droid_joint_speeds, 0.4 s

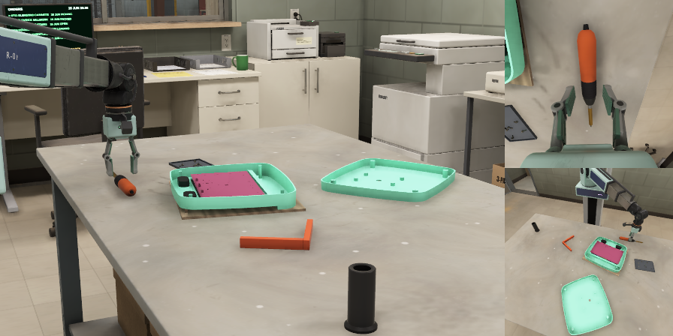R joints -50 79 110 110 -1 -79 -39, 479 505 51, 0 0 -100, -100 2 0, 48. Torso joints 675. Base. Camera 56 -1239 473, 40 89 -23, 91 -41 -1

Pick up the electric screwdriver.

[-0.01, -0.09, 0.009, 0.009, 0.00, 0.09, 0.01, 0.50, 0.000, 0.000, 0.000, 0.000]
